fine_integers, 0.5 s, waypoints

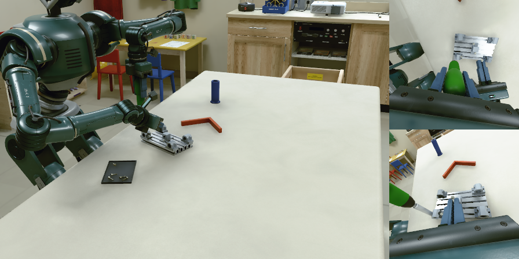R 408 18 97, 11 84 -53, 97 -20 -11, 3. L 317 55 196, 0 1 -100, 87 -50 0, 36. Base. Camera 1052 -1245 682, -34 85 -39, 93 37 -1
40766,1805,9706,-18017,-13811,-8897,280,31739,5526,19605,-27154,-15745,-107,3619,0,0,0

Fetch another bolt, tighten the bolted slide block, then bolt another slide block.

41410,5071,7306,-15626,-15599,-9391,0,31742,5531,19311,-27195,-15698,41,2620,-37,-23,0
